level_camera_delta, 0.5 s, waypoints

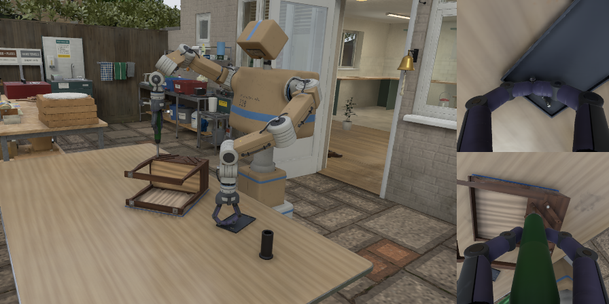R -315 358 1570, -1 100 0, 17 0 99, 22, tips 0 -18 145, 0 21 146. L 15 649 1218, 0 100 0, 98 0 20, 0, tips 0 7 129, 0 -7 130. Base. Camera 654, 1 28 96, 100 -4 0

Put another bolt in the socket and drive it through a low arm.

R500510501500500500485t500527486i500460478 L500496500500500500500t500496497i500508496 B500500500
